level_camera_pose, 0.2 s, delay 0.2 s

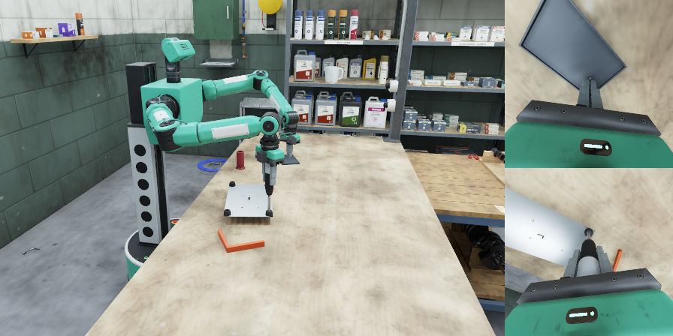R 61 540 1337, 0 100 -1, 57 -1 -82, 31. L 208 705 2127, 0 100 0, -69 0 72, 2. Base. Camera 720, 0 35 94, 100 0 0
R515635584500600499557499418031 L552676782500600500431500572002 B500500500

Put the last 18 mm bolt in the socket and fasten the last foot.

R515625584500600500557500418021 L552672781500600500431499572000
